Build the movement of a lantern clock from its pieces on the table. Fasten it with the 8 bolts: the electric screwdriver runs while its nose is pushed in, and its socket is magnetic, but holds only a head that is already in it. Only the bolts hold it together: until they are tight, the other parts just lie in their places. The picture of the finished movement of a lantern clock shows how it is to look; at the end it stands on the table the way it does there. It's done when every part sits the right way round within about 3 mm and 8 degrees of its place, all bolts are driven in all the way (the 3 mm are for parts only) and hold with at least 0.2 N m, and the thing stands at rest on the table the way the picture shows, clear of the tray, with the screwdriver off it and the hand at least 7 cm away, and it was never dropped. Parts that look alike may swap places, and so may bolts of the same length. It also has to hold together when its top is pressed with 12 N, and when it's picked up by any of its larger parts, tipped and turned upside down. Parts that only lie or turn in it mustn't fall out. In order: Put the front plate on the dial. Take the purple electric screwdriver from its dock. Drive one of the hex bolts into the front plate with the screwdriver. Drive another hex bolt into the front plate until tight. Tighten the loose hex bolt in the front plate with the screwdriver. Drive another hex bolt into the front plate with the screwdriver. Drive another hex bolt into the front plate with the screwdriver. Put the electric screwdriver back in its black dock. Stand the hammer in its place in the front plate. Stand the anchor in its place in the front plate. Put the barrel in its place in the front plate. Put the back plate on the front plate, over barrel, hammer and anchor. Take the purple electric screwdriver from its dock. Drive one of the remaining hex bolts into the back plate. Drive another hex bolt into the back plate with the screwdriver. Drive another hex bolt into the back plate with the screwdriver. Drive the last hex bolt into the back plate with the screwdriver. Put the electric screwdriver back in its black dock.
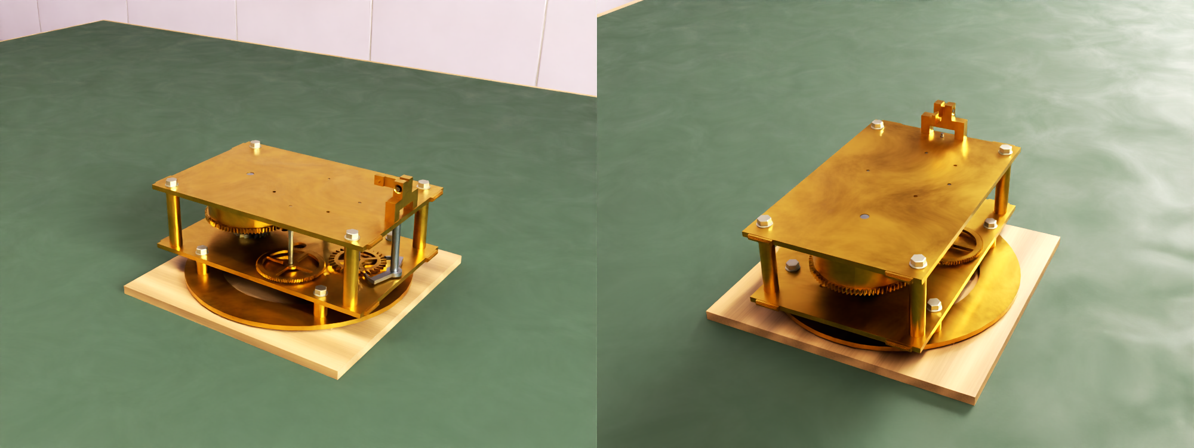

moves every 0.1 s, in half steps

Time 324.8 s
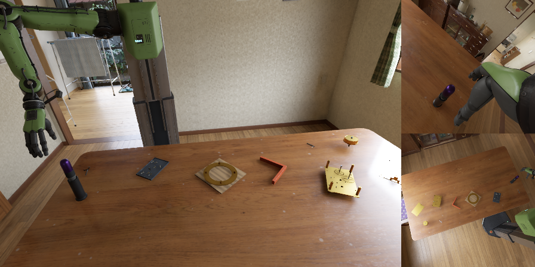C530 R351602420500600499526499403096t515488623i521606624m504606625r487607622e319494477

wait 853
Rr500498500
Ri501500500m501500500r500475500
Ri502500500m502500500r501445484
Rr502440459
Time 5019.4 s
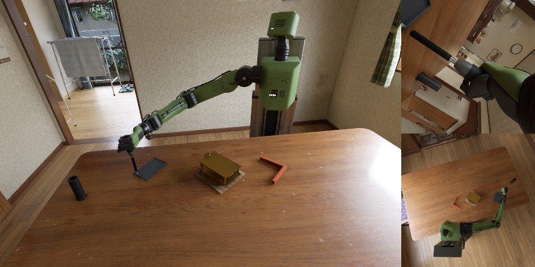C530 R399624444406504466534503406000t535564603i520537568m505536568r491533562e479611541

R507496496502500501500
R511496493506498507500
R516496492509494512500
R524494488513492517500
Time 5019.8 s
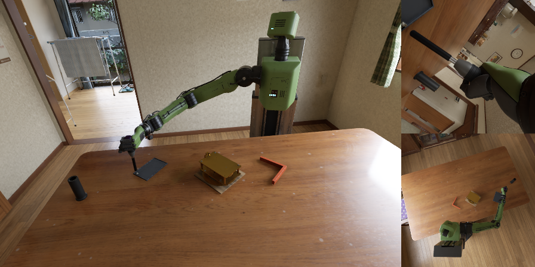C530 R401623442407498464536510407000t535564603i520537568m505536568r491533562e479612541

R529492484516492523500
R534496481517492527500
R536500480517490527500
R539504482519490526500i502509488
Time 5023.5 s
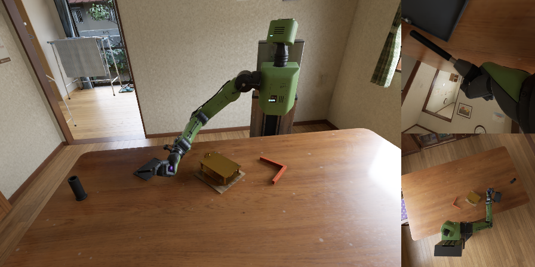C530 R445642423454450427505581441000t535564603i519537568m505536568r491533562e493642539

hold
Ri501509488
hold
hold
hold
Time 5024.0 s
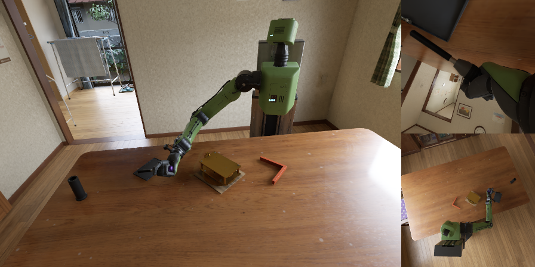C530 R445642423454450427504581442000t535564603i520537568m505536568r491533562e493642539

hold
Rr500511492
hold
Ri502508488
hold
Rr499511491
hold
hold
hold
hold
Rr498511491
hold
Ri501509488
hold
hold
hold
hold
Ri501509488
hold
hold
Rm501511491
hold
hold
Rm500511491
hold
hold
hold
hold
hold
Rm499511491
hold
hold
hold
hold
hold
Rm500511491
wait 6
Ri500509488r499511492
hold
hold
hold
hold
Ri501509488
hold
Rr500511491
hold
hold
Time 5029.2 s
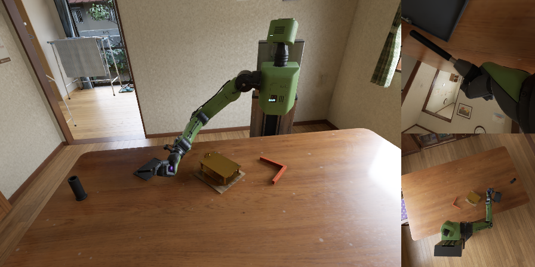C530 R445642423454450427504581442000t535564603i520537568m505536568r491533562e493642539

Ri502509488
hold
Rm501511491
Rr498511491
hold
Rm500511491
hold
hold
Ri501509488
Rm499511491
hold
hold
hold
hold
Ri501509488
hold
hold
Rm500511491
hold
hold
hold
hold
hold
hold
hold
hold
hold
hold
hold
Rr499511491
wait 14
Rm501511491
hold
hold
Rm500511491
hold
Ri500509488
hold
hold
hold
Rm499511491
Ri501509488
hold
hold
hold
Rm500511491
hold
hold
hold
Ri502509488
hold
hold
hold
hold
hold
hold
hold
Ri501509488
hold
hold
hold
hold
hold
hold
Rm501511491
hold
hold
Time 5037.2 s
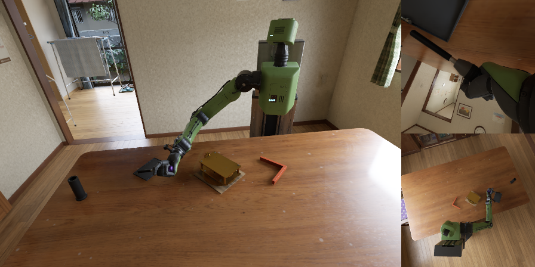C530 R445642423454450427504581442000t535564603i520537568m505536568r491533562e493642539

Rm500511491
hold
hold
hold
hold
hold
Rm499511491
hold
hold
hold
Ri500509488
hold
hold
Ri501509488
Rm500511491
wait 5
Rr499511492
hold
hold
R501500504i502509488
R501504506502498500500
R502512508
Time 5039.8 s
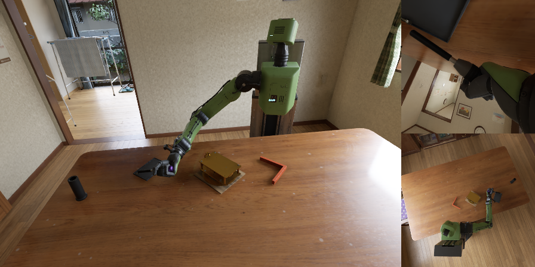C530 R445642424454450427504581442000t535564603i520537568m505536568r491533562e493642540

R504516509502498500500
R504516507502498500500
R503512505
R502510501
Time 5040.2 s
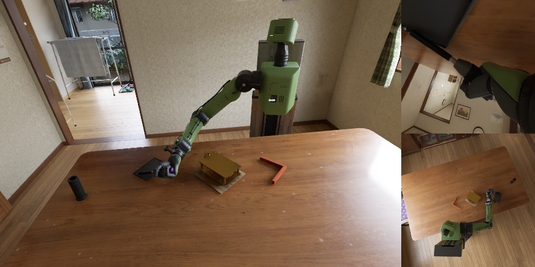C530 R445646425455451426505582443000t535564603i520537568m505536568r491533562e494642541

R500508500m501511491r499511491
R496504501i501509488
R494502501
R492500502m500511491
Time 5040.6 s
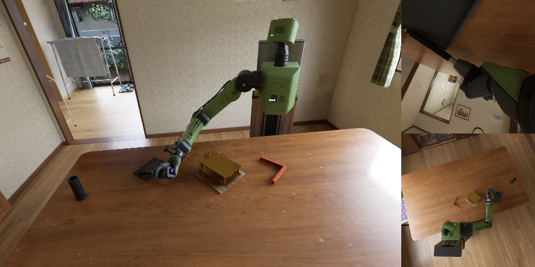C530 R445647425455451426504582443000t535564603i520537568m506536568r491533562e495643540

R492498502
R490496502
R490496502498498499500
R490498502
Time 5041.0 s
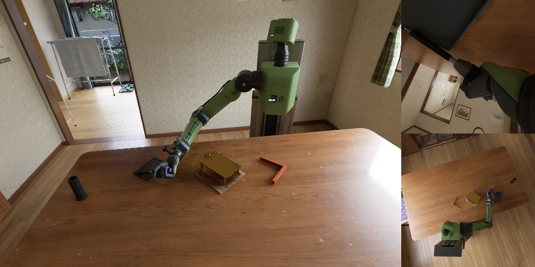C530 R443646425455450426504582442000t535564603i520537568m506536568r491533562e494642540

R493498504500500498500r498510491
R495498503
R495500503
R495500503
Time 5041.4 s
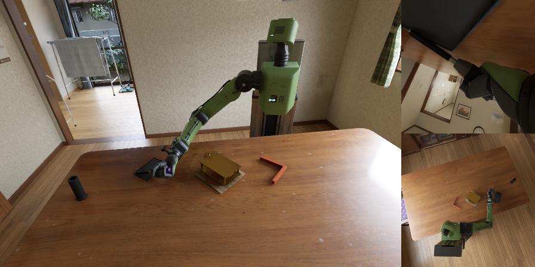C530 R442646426455450426505581442000t535564603i520537568m506536568r490533562e493641540

R495500503
hold
Rm499511491
Rr499510491
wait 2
Rm500511491
Rr500510491
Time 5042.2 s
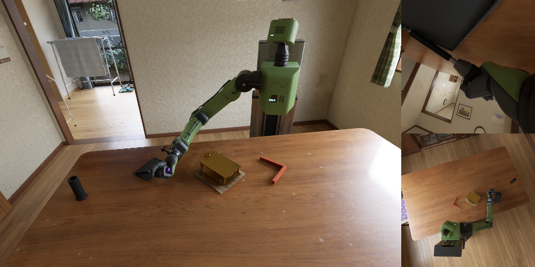C530 R441646426454450426505581442000t535564603i520537568m505536568r491533562e493641540

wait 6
Rm501511491
hold
hold
hold
Rm500511491
hold
hold
hold
Rr499510490
hold
hold
Ri501509489
Rm499511491
hold
hold
hold
Rr498510491
hold
hold
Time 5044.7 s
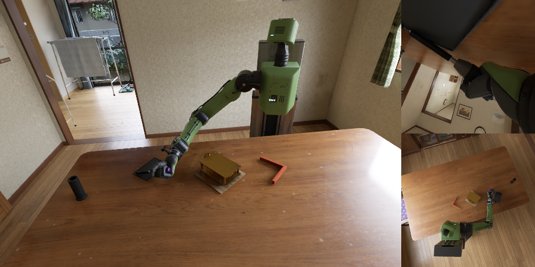C530 R441646426454450427505581442000t535564603i520537568m505536568r490533562e493641540

hold
Rm500511491
Rr499511491
hold
Rr500511491
Rm501511491
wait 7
Rm500511492
hold
hold
hold
Rr498510491
Rm499511491
hold
hold
hold
hold
Rm500511491
Rr500510491
hold
hold
hold
hold
hold
Rm501511491
hold
hold
hold
hold
Rm500511491
hold
hold
hold
Rr499510491
hold
hold
hold
Rm499511491
hold
hold
Rr498510490
hold
Rm500511491
hold
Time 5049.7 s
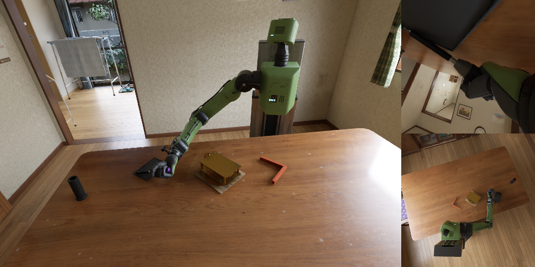C530 R441646426454450426505581442000t535564603i520537568m506536568r491533562e493641540

hold
Rr499510491
hold
hold
Rr500510491
Rm501511491
hold
hold
hold
hold
hold
Rm500511491
hold
hold
hold
hold
hold
Rm499511491
Rr499510491
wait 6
Rm500511491
hold
hold
hold
hold
R495504503m501511492r498510491
R493506504
hold
R495504503i502509489m500511491
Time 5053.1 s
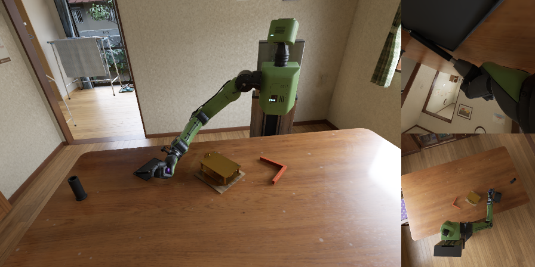C530 R441646426454450427504581442000t535564603i520537568m506536568r490533562e493642540

Re499498502
Rr499510490e502494501
R502502501e510490499
R510502499
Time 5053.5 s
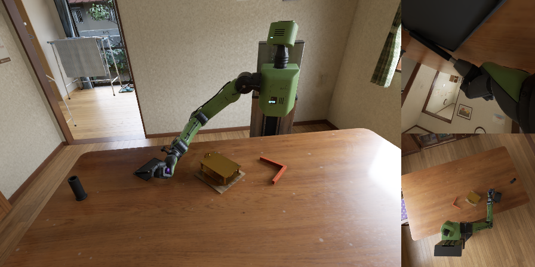C530 R441647426454450427504581442000t535563603i520537568m506536568r490533562e493642540

R510502499i501509489
Rr499511491
R499500502
R495498503
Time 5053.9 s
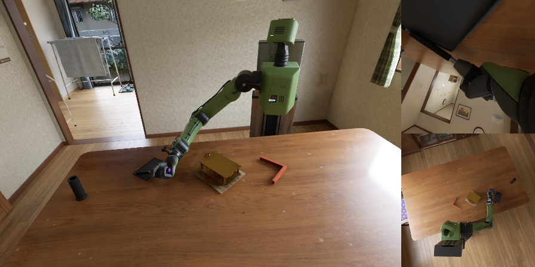C530 R442647426455450426504582442000t535563603i520537568m506536568r490533562e493642540

hold
hold
R500500500
Rr500510491
hold
hold
hold
hold
hold
Rr499510490
hold
Rm499511491
hold
hold
hold
Ri501509489r498510491
Rm500511491
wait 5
Rr500511491
hold
hold
Rm501511491
hold
hold
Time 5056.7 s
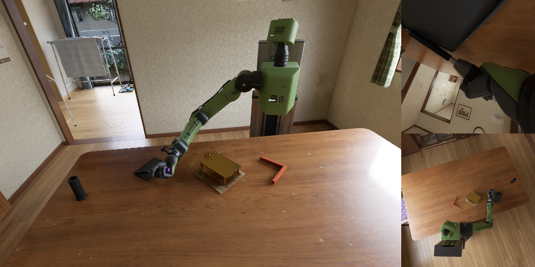C530 R441647426455450426504582442000t535563603i520537568m506536568r491533562e493642540

hold
hold
Rm500511491
hold
Rr498510491
hold
hold
hold
Rm499511491
hold
hold
hold
hold
Rr500510491
hold
hold
Rm500511491
hold
hold
hold
hold
Rm501511491
hold
hold
hold
Rr499510490
hold
hold
Rm500511492
Rr498510491
hold
Rm499511491
hold
hold
hold
hold
hold
Rr500510491
hold
hold
Rm500511491
hold
hold
hold
Rm501511491
hold
hold
hold
hold
Rr499510491
Rm500511491
hold
hold
hold
Rm499511491r498510491
hold
hold
hold
hold
hold
Rr499510491
hold
hold
hold
Rm501511491r500510491
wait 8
Rm499511491
hold
Rr499510490
hold
hold
hold
hold
hold
hold
Rr498510491
Rm500511491
hold
hold
hold
hold
Rm501511492r499510491
R500498502
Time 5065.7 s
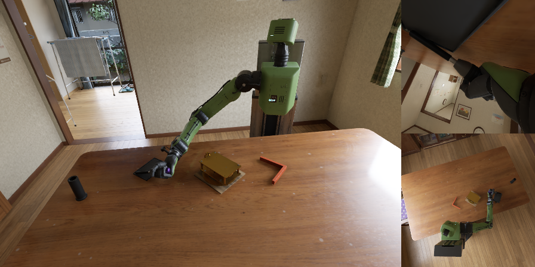C530 R441647426455450426504582442000t535563603i520537568m506536568r490533562e493642540

R502496501
R505494503501498498500m500511491
R507492502r500511491
R509488502
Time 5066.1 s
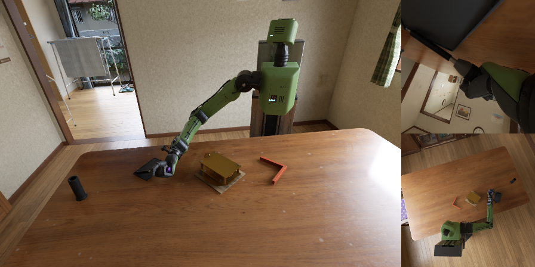C530 R442646426455451426505582443000t535564603i520537568m506536568r491533562e492641541

R510484499
R512480499502500500500
R513476501504500499500
R513470503
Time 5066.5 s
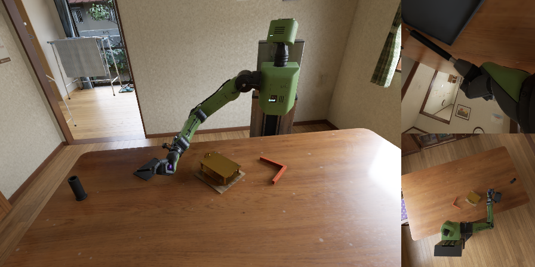C530 R444642426455452425506582444000t535564603i520537568m506536568r491533562e491639542

R511470503502498500500r498510491
R507478502502498500500
R504486501
hold
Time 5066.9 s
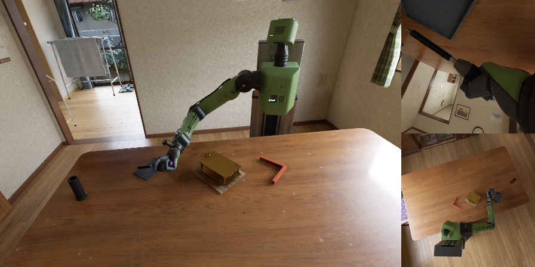C530 R445638426455452424507583444000t535564603i520537568m506536568r490533562e489635544

Rm499511491
hold
R500498502
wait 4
Rm500511491
hold
hold
Rr500511491
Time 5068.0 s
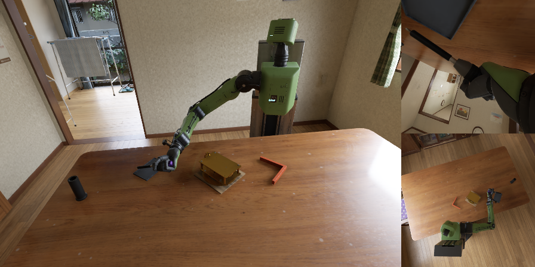C530 R445638426455452424507583444000t535564603i520537568m505536568r491533562e489635544

hold
hold
hold
Ri500509489
hold
Rr499510491
hold
hold
Rr498510491
Ri501509488
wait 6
Ri502509488
Rr500510491
Rm501511491
hold
hold
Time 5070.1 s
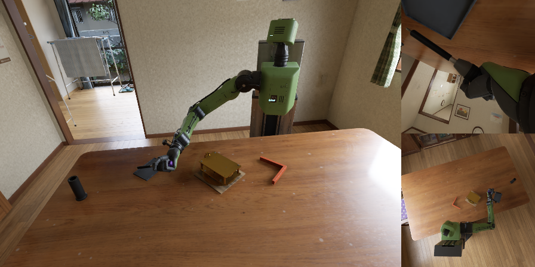C530 R445638426455452424507583444000t535564603i520537568m505536568r491533562e489635544

hold
hold
Ri501509488m499511491
hold
Rr498511491
hold
hold
hold
Ri501509488
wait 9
Rr499511491
hold
hold
hold
Rm500511490
hold
hold
hold
Rm500511491
hold
hold
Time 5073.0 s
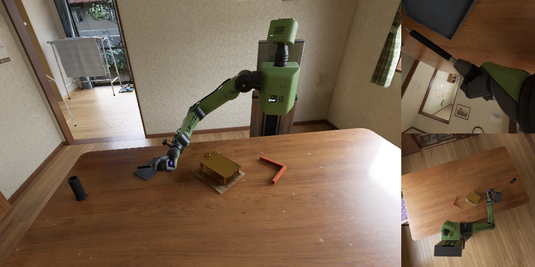C530 R445638426455452424507583444000t535564603i520537568m506536568r491533562e489635544

Ri500509488
hold
hold
hold
Ri501509488
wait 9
Ri502509488
hold
hold
hold
hold
hold
Rr500511491
Ri501509488
hold
Rr499511491
hold
Rm500511492
hold
Rr498511491
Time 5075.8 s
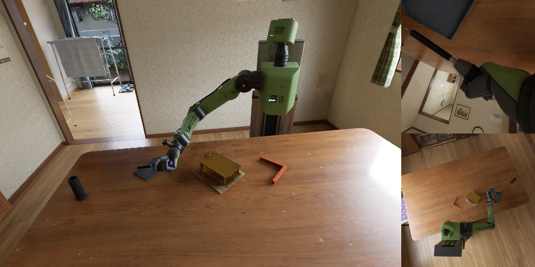C530 R445638426455452424507583444000t535564603i520537568m505536568r491533562e489635544

hold
hold
hold
Rm499511491
hold
hold
hold
Ri500509488
Rm500511491
hold
hold
Ri501509488
hold
hold
hold
Rr499511491
hold
hold
Ri502509488
hold
hold
Rm500511491
hold
hold
hold
hold
hold
Ri501509488
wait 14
Ri500509488
Rm501511491
hold
hold
Rm500511491
Ri501509488
hold
hold
hold
hold
hold
Rm499511491
Rr500511491
hold
hold
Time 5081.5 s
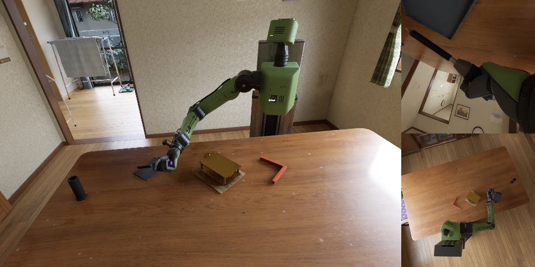C530 R445638426455452424507583444000t535564603i520537568m505536568r491533562e489635544

Ri502508488r499511491
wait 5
Rr498511491
Ri501509488
Rm500511491
hold
hold
hold
hold
R502494501
R502486501i501509488
R500474502e500474500
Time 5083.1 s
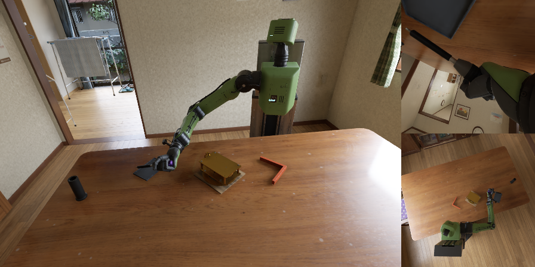C530 R445637426455452424507583444000t535564603i520537568m505536568r491533562e488634544

R500462502e504460499
R502450501e506448499
R502442501e504440501
R500434502e502432501
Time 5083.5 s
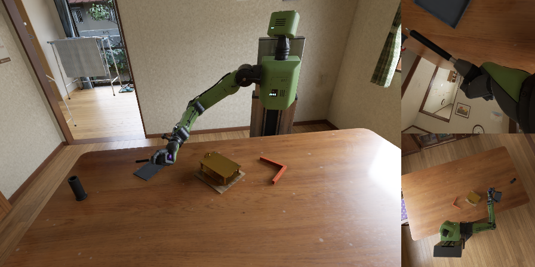C530 R445627426455452424507582444000t535564603i520537568m505536568r491533562e488625544

R500430502r499511491e506424500
R500428502e510420499
R502426501e514418498
R502428501e520418497
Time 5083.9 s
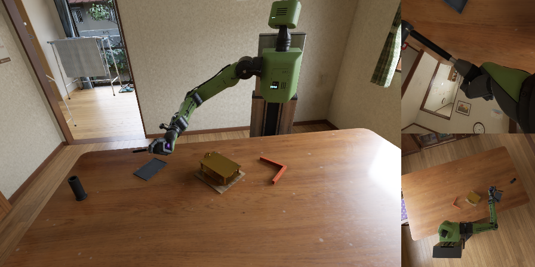C530 R445613426455452424507582444000t535564603i520537568m505536568r491533562e486611545

R500434502e523420494
R500442502e530426494
R500452502e531436492
R502462501e533446492
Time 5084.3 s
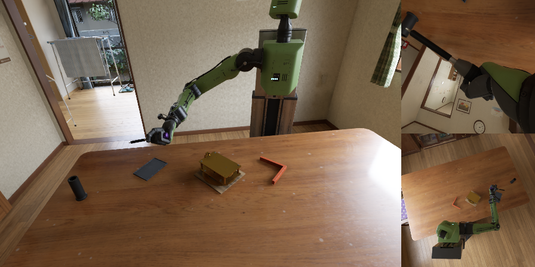C530 R445600426455452424507583444000t535564603i520537568m505536568r491533562e485599545

R502474501e531460492
Re529472493
Ri500509488e523484494
Rm501511490e515490496
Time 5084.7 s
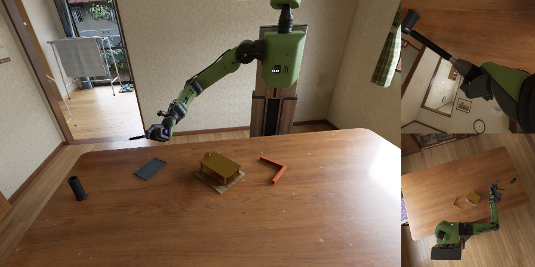C530 R445597426455452424507582444000t535564603i520537568m505536568r491533562e488595544

Re510492499
Re508488500
R500496502
Rm500511491
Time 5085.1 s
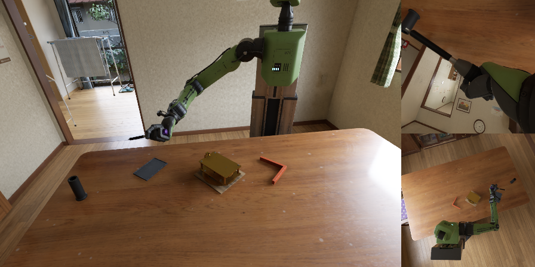C530 R445597426455452424507583444000t535564603i519537568m506536568r491533562e488595544

Ri501509488
hold
hold
hold
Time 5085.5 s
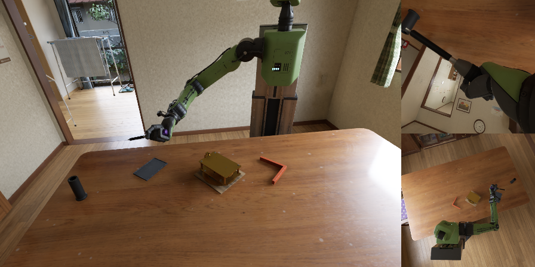C530 R445598426455452424507583444000t535564603i520537568m506536568r491533562e489595544

Rm499511491
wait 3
Ri502508488
hold
Rm500511491
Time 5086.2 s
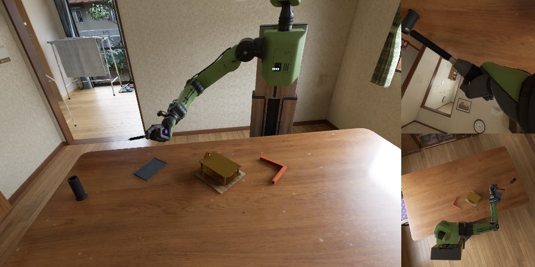C530 R445597426455452424507583444000t535564603i520537568m505536568r491533562e489595544

hold
hold
hold
hold
Ri501509488
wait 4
R502500501501500498500
R504502501499498494500
R511502501496494491500
R516502504495490487500
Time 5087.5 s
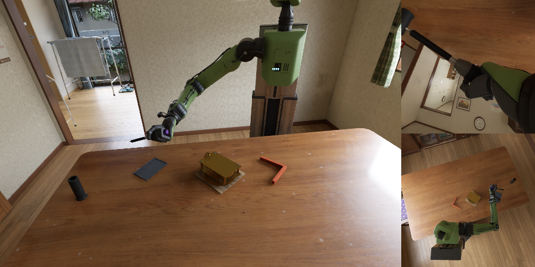C530 R446598426455452425512580442000t535564603i520537568m505536568r491533562e489595544

R523502509493486481500
R528502511494482477500
R530502513495478474500
R532502512495478472500i500509488
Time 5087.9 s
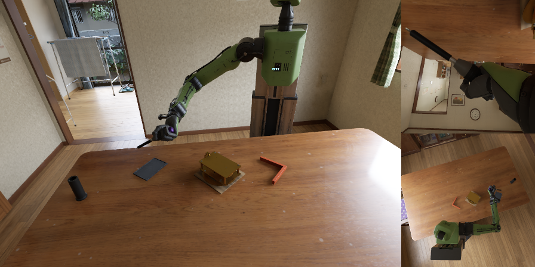C530 R452599428457456421533574441000t535564603i520537568m505536568r491533562e487591548

R532502512496478470500
R530502513498478469500
R530502513499478471500
R530502513501478471500i501509488
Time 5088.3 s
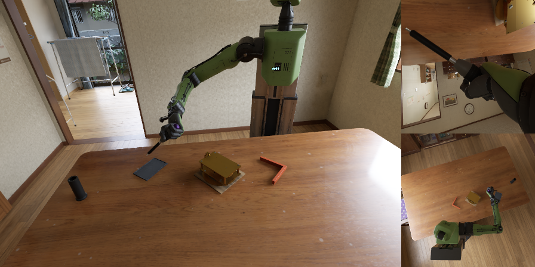C530 R458601430461464415557562447000t535564603i519537568m505536568r491533562e484585551

R530500513503480470500
R530498511505480470500
R530498511505480470500
R530498513505478470500
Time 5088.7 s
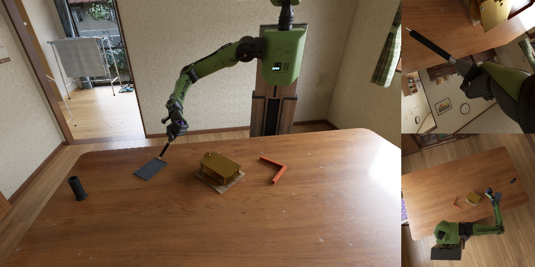C530 R464602432467474409577548458000t535564603i520537568m505536568r491533562e482579553

R531498515507480469500
R530498513509480471500
R532498512509480471500m501511492
R530496513511480470500
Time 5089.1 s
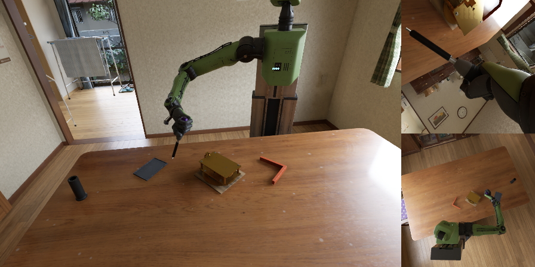C530 R471603434476485404591531473000t535564603i520537568m506536568r491533562e480574553

R529494515511482470500i502509488
R527496518511482470500
R525496518511482472500m500511491r499511491
R522496515512484476500
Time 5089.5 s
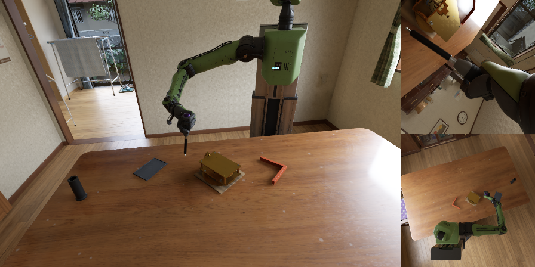C530 R477602438487497401598513487000t535564603i520537568m506536568r491533562e479571553

R518496512512486481500
R515498511508490483500
R511498510505492488500m499511491
R508496506504496493500i501509488
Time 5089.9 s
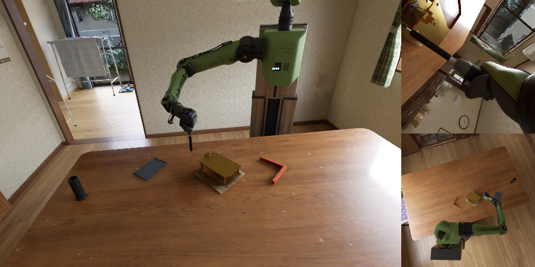C530 R480603440494503400600503494000t535564603i520537568m506536568r491533562e478569553

R505496503
hold
hold
hold
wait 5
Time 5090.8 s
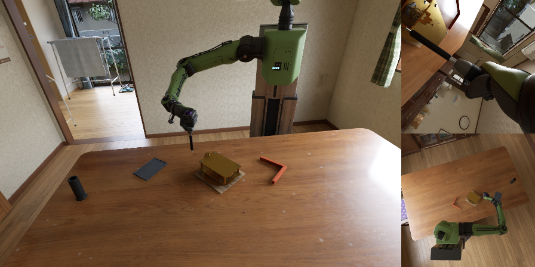C530 R480602440494504400600502494000t535564603i520537568m505536568r491533562e478568553

R506498499 B500500508
R517492494502498500500 B500500523
R536484489502496501500 B500500542
R552478485502494501500 B500500556
